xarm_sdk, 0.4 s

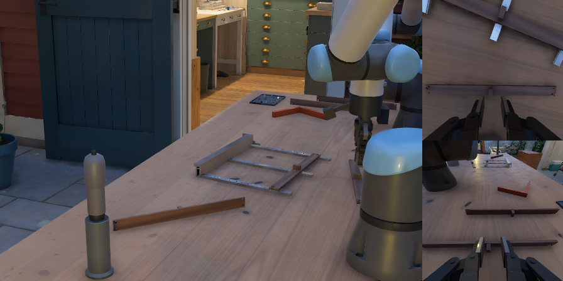R 298 -783 61, 8 82 -57, 100 -9 0, 28. L 170 29 65, 1 1 -100, 23 -97 0, 28. Camera 13 1418 513, 35 -89 -29, -93 -37 1
right.set_servo_cartesian([297.8, -782.5, 61.1, 179.7, -55.0, 85.1])
right.set_gripper_position(278)
left.set_servo_cartesian([170.0, 28.7, 65.4, -179.8, -0.5, 13.1])
left.set_gripper_position(282)

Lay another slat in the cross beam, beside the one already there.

right.set_servo_cartesian([297.6, -782.5, 61.2, 179.7, -55.0, 85.1])
left.set_servo_cartesian([171.1, 30.2, 59.3, -179.8, -0.5, 13.1])
